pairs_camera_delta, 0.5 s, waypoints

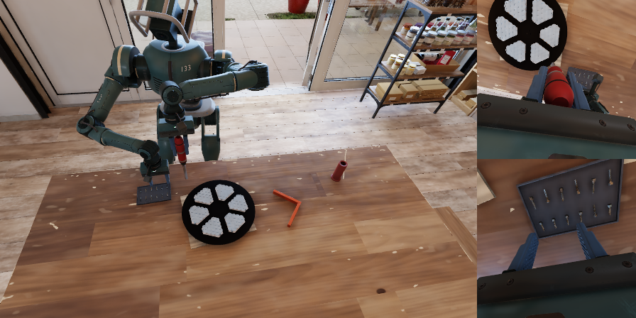R -353 101 1140, -4 66 75, -98 12 -16, 62. L -200 -27 886, 2 83 56, -98 13 -16, 30. Base. Camera 983, 4 -66 -75

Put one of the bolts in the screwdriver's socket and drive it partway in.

R: position x=+0 y=+8 z=+12 rotation rx=+0.1 ry=-1.5 rz=-1.6 grip=-16 | L: position x=-6 y=+2 z=-5 rotation rx=-0.1 ry=-0.3 rz=-0.1 grip=-30 | base forward=+0 left=+0 turn_left=+0.0
